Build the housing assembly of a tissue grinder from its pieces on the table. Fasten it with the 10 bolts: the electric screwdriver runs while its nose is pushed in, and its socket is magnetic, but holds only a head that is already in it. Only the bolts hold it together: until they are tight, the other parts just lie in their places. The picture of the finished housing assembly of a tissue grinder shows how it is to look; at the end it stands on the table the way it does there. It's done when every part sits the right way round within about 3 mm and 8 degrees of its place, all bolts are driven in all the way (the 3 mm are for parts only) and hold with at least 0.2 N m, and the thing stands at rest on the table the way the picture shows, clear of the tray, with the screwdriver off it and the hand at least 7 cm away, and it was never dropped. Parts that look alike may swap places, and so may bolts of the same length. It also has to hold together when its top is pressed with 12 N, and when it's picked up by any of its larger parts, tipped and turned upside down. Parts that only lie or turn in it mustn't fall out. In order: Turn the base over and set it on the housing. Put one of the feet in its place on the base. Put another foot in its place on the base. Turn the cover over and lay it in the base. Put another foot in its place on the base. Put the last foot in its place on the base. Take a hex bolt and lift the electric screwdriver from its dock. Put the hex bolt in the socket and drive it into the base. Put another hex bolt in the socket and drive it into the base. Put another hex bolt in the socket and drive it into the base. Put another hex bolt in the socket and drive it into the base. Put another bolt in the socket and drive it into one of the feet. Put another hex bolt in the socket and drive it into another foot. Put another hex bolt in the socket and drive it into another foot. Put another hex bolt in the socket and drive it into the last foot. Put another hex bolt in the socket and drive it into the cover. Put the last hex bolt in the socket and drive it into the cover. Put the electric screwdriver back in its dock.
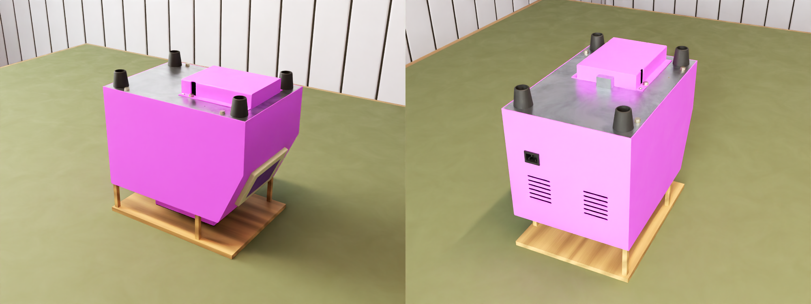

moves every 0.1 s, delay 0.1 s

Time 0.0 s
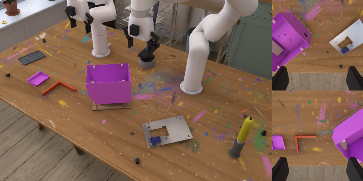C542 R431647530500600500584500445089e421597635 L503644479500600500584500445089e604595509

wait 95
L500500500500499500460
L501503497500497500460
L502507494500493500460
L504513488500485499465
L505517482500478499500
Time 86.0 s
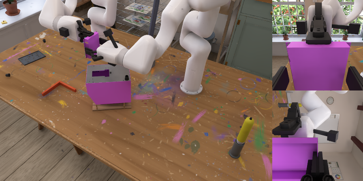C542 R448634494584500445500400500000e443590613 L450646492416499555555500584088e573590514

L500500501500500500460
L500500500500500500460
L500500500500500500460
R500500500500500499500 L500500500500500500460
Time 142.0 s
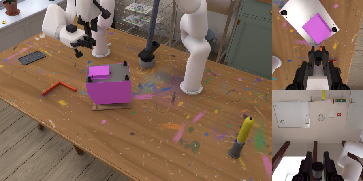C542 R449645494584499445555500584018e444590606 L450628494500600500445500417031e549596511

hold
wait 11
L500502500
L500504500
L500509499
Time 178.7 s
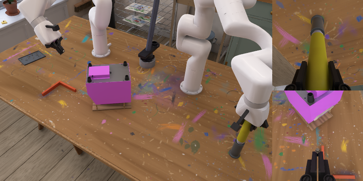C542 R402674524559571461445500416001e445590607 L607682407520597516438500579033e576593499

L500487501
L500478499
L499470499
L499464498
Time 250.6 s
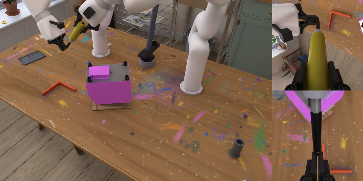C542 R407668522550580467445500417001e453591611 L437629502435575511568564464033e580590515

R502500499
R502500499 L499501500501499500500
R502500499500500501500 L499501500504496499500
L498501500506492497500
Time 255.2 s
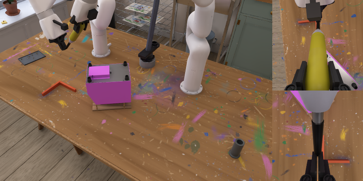C542 R407667522538589475444500417001e459592611 L436630502463591519564510576033e562592515

L500500499489514508500
L499500499489514508500
L499500500489514508500
L499500499489514508500
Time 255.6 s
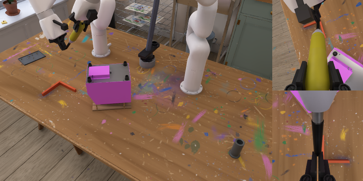C542 R407667522538589475445500417001e459592611 L436630502458590514577527558033e566591516

L500500500489514508500
L499499499489514508500
L499500499489514508500
L499499500489514508500
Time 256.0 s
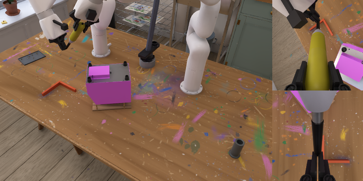C542 R407667522538589475445500417001e459592611 L436630502451587511583542535033e570591516

L500499500489514508500
L499499499490514508500
L499499499490514508500
L499499499490514507500
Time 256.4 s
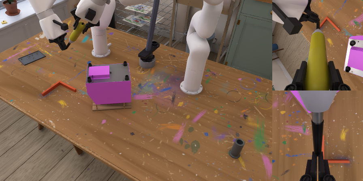C542 R407667522538589475445500417001e459592611 L436630502445583509583554510033e574590516

L499499500489514508500
L499499500489514508500
L500500500490514508500e508500495
L500499500490513507500
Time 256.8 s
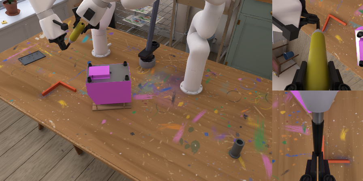C542 R407667522538589475445500417001e459592611 L436630502439579510577562484033e577590516

L499500499493510506500
L499499500495506504500
L499499500497503503500
hold
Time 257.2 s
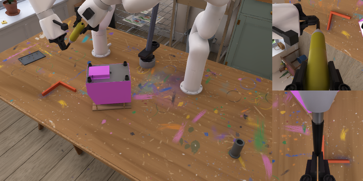C542 R407667522538589475445500417001e459592611 L436630502435575512568564465033e579590515

hold
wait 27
R501501500500500500514
R501501500500500500504
R500501501
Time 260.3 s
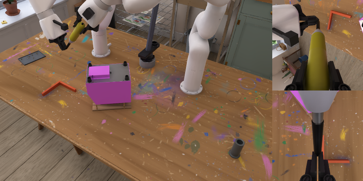C542 R407667522537589475445500417005e459593611 L436630502435575511568564464033e579590515

R498502501 L500498499500500500500
R496505502 L502495499500500500500
R494508504 L504492496
R491510507501502500500 L508488494
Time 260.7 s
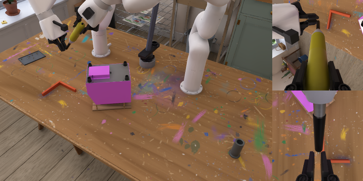C542 R406669522538589475445500417010e458592611 L436629501435575511568564464033e579590515

R487513511503505499500 L513486491499499498500
R482516517505510498500 L520483488497498495500
R478517523508517498500 L527482488496498491500
R473518528512524497500 L535483485494496488500
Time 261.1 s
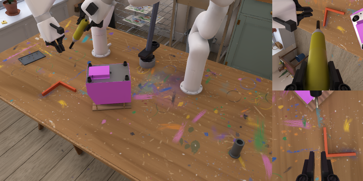C542 R400674528537590476436505423010e456592610 L443624498439579507572559463033e583590515

R470518531514530497500 L541485480492495485500
R465520535516534496500 L546489478490494482500
R464518535516535497500e491499489 L547497476490494480500
R463519536516536497500 L547503477490494480500
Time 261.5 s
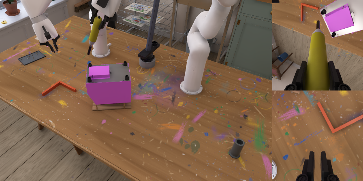C542 R387682541532593480411522460010e454591608 L460619489459591493586536463033e587591516

R465521537515536498500 L546510476491494481500
R467523539515536499500 L540513480492495484500
R467521538514536499500 L533514484494496487500
R468521538514537500500 L525512490495498491500
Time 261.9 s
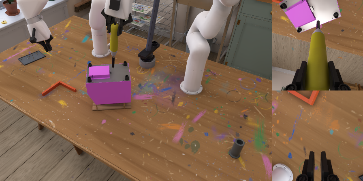C542 R371692558526596486407528521010e446590604 L479623480485596478594508467033e589591517

R467521539514538500500 L517510492497498494500
R470522538513537501500 L508506497
R470522540512537502500
R470523540511538502500
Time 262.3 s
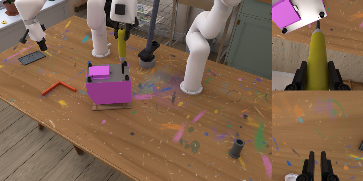C542 R359700573520597491428521566010e439590604 L484627478490596475595502469033e591591517

R468524539511538502500 L500500500500500499500
R468525537510537503500
R471527535509533503500
R475527532507528503500
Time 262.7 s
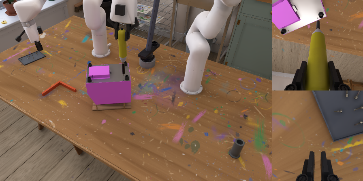C542 R347710589515599496473508596010e427591606 L484627478491597475595501469033e591591517

R478525527506522503500
R483519519504514503500
R489512511502508502500
R495507505
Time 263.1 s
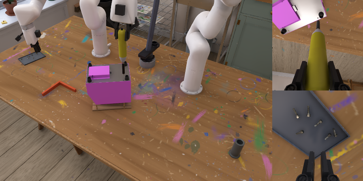C542 R338720600512599499502500600010e414595610 L484627478491597475595501469033e591591517

R497502501
hold
hold
R500500500
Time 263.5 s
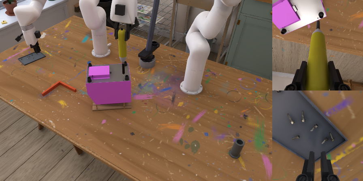C542 R337721600511599500502500600010e413595610 L484627478491597475595501469033e591591517

hold
hold
hold
hold
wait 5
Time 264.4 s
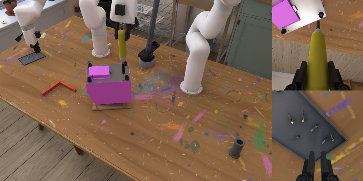C542 R337721600511599500502500600010e413595610 L484627478491597475595501469033e591591517

hold
hold
hold
hold
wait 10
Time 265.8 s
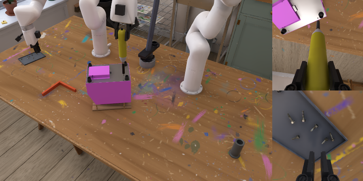C542 R337721600511599500502500600010e413595610 L484627478491597475595501469033e591591517

hold
hold
hold
hold
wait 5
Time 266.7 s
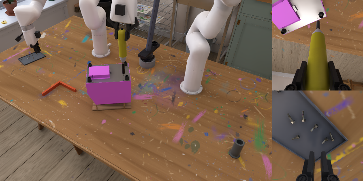C542 R337721600511599500502500600010e413595610 L484627478491597475595501469033e591591517

hold
hold
hold
hold
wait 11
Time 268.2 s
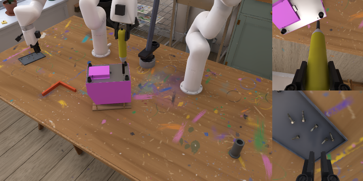C542 R337721600511599500502500600010e413595610 L484627478491597475595501469033e591591517

hold
hold
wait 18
R500500500500501500500
R499499500500504500500 L500501500
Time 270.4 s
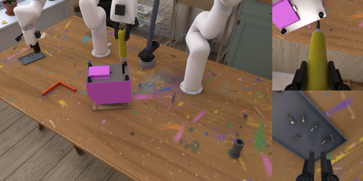C542 R337721600511599500502500600010e413595610 L484627478491597475595501469033e591591517

R499498500500508500500 L500505500
R498498502500513501500 L500510500
R498499503500518501500 L499512499
R498500503500523500500 L498510499
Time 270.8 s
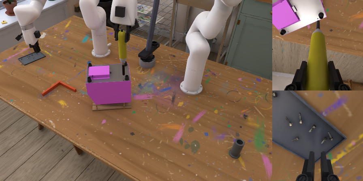C542 R337720600510599498516500599010e414595610 L484630478491597475595501469033e591591517

R498500503500525500500 L499509499
R498500503500522500500 L499505500
R499501502500517500500 L501504501
R499502501500511500500e499500504 L500502500
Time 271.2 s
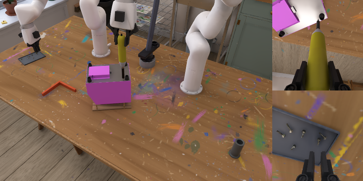C542 R336720602509599495544500590010e414595610 L484633477491597475595501469033e591591517

R500502501500506500500 L500502500
R500501500500503500500
R500500499 L500500500
L500499500
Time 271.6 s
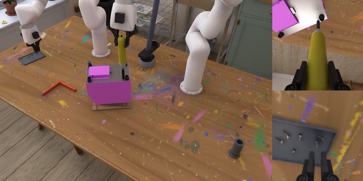C542 R336721602509599494554500584010e413595611 L484635477491597476595501469033e592591518

hold
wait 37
R500502500 L500500500
R500504500500501500500 L500501500
R500509500 L501503501
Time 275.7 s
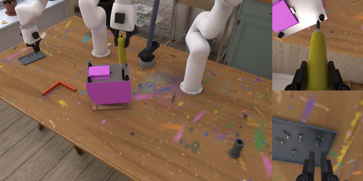C542 R336722602509599494555500584010e413595611 L484635477491597476595501469033e592591518

R500511499500502500500 L501504501
R501512499 L500505500
R499508500 L500506500
R500507501500501500500 L500508500
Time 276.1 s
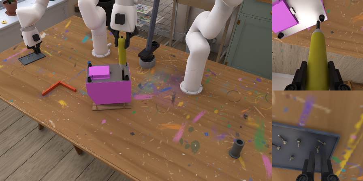C542 R336726602509599494556500583010e410596611 L484636477491597476595501469033e592592518

R500505500 L500508501
L500508501
R500502500
L500507500
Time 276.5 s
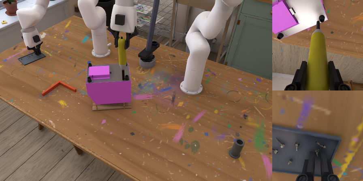C542 R336727602509599494557500582010e409597612 L484637478491596475595501469033e592592518

R500501500500500500495
R500501500500500500495
R500501500500500500495 L500507500
R500501500500500500493
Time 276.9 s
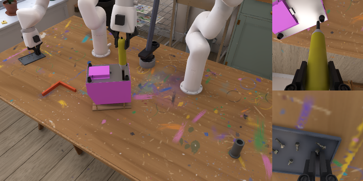C542 R336727602509599494557500582002e409597612 L484637478491596475595501469033e592592518

R500498500
hold
R500502500
R500503500 L500507501
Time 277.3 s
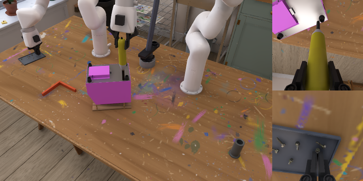C542 R336727601509599494557500582002e409597611 L484637478491596475595501469033e592592518

hold
hold
L500507500
hold
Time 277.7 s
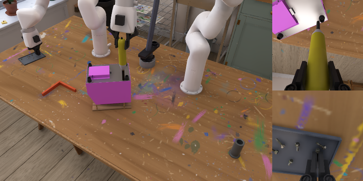C542 R336727601508599494557500582001e409597611 L484637478491596475595501469033e592592518

L500507500
hold
hold
hold
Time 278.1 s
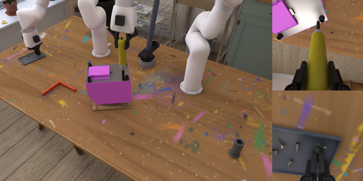C542 R336727601508599494557500582001e409597611 L484637478491596475595501469033e592592518

L500507500
hold
L500507500
hold
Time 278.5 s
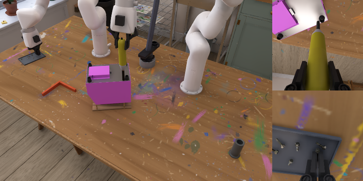C542 R336727601508599494557500582001e409597611 L484638478491596475595501469033e592592518

L500507500
hold
hold
L500507500
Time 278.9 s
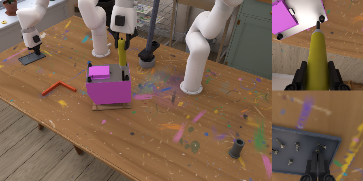C542 R336727601508599494557500582001e409597611 L484638478491596475595501469033e592592518

hold
L500508500
hold
hold
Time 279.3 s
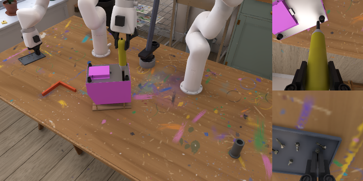C542 R336727601508599494557500582001e409597611 L484638478491597475595501469033e592592518

L500508500
hold
L500509501
hold
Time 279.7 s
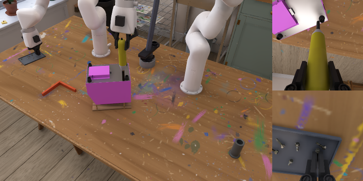C542 R336727601508599494557500582001e409597611 L484638478491597475595501469033e592592518

hold
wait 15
R500499500 L500507500
R500496500 L500504500
R499492500 L500498499
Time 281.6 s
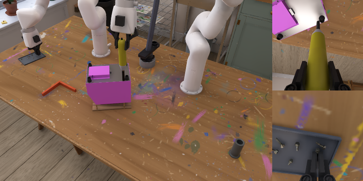C542 R336727601509599494557500582001e409597611 L484638478491596475595501469033e592592518

R500487500499498500500 L500492499
R502481498498494499500 L499485499
R505477494497488499500 L498476500
R509473487496481498500 L494472502
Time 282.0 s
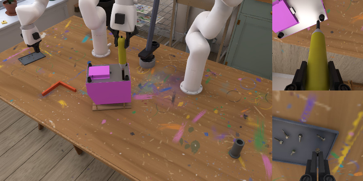C542 R337720600509599493549502587001e415595611 L483632477490596476595501469033e591591518

R513472482494475497500 L489477506
R515470477492468497500 L481476511
R518472474490464497500 L475477515500501501500
R523473471488462497500 L467481520501501504500
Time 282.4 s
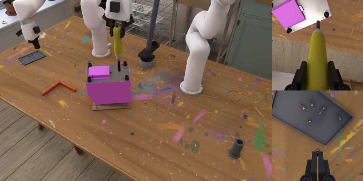C542 R342709593516598489516509598001e421593609 L478624480491597476595501469033e586591517

R526475470488463498500 L461486522503502507500
R527478468487463499500 L458492523506503512500
R528481467486463499500 L459500521509505516500
R528482467484463499500 L459505520511506521500
